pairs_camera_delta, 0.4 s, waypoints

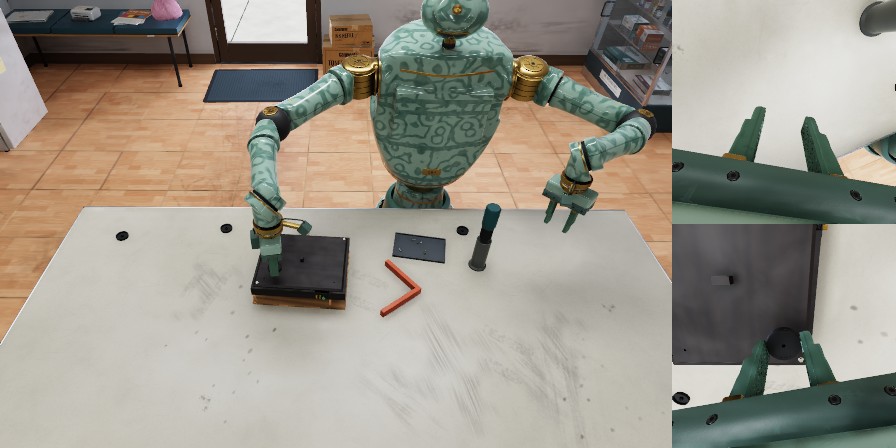R -154 102 1187, 0 73 68, 15 68 -72, 35. L 574 -3 1241, 0 74 68, -69 -49 53, 40. Base. Camera 991, 0 -74 -68

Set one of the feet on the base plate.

R: position x=+1 y=+8 z=+7 rotation rx=-0.2 ry=-0.1 rz=-0.4 grip=-6 | L: position x=+0 y=-1 z=+0 rotation rx=-0.1 ry=+0.0 rz=+0.0 | base forward=+0 left=+0 turn_left=+0.0
